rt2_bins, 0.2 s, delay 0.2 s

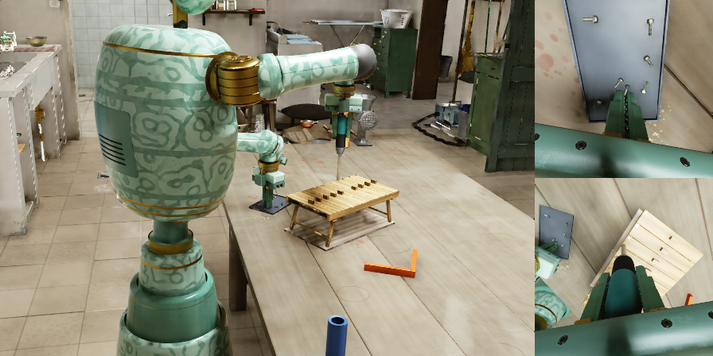R 543 -141 1032, 0 -1 -100, 71 -71 0, 31. L 399 32 775, 0 0 -100, -2 -100 0, 2. Base. Camera -815 -1275 1507, 64 69 -34, 74 -67 2

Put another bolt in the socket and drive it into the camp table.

0 128 128 128 128 128 128 255 128 120 147 124 124 125 247 128 128 128
